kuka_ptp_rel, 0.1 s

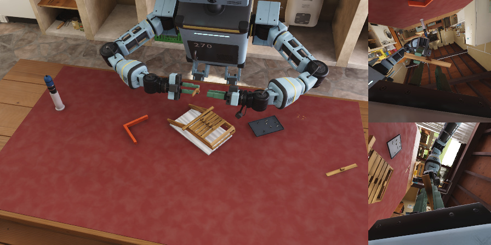R joints 96 47 -76 109 -20 30 -26, 478 -14 253, 0 100 0, -50 0 86, 15. L joints 100 49 -77 102 -14 38 -118, 513 54 271, -1 -100 1, 87 0 49, 30. Torso joints 373. Base. Camera 1556 206 1241, -65 -17 -74, -22 98 -3

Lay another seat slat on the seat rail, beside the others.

R: GRIP(8.7)
L: PTP_REL {A1 -0.37, A2 -1.01, A3 0.23, A4 -0.17, A5 -0.27, A6 -0.49, A7 -0.48}
